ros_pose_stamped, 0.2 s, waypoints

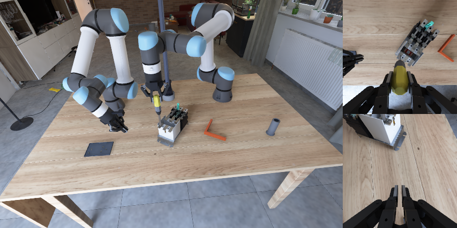R 437 -274 122, 1 50 -87, 98 -18 -9, 8. L 430 -69 300, -1 0 -100, 0 100 0, 30. Camera 1102 -23 760, -76 2 -65, 8 100 -6
right_pose: {position: {x: 0.4375, y: -0.2735, z: 0.1224}, orientation: {x: -0.749, y: -0.610, z: -0.166, w: 0.195}}
right_gripper: {position: 0.0077}
left_pose: {position: {x: 0.4297, y: -0.0693, z: 0.3002}, orientation: {x: -0.001, y: -1.000, z: -0.002, w: 0.007}}
left_gripper: {position: 0.0300}

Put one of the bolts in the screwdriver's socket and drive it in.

right_pose: {position: {x: 0.4482, y: -0.3214, z: 0.1058}, orientation: {x: -0.804, y: -0.571, z: -0.101, w: 0.131}}
right_gripper: {position: 0.0089}
left_pose: {position: {x: 0.4295, y: -0.0692, z: 0.2960}, orientation: {x: -0.001, y: -1.000, z: -0.001, w: 0.009}}
left_gripper: {position: 0.0000}
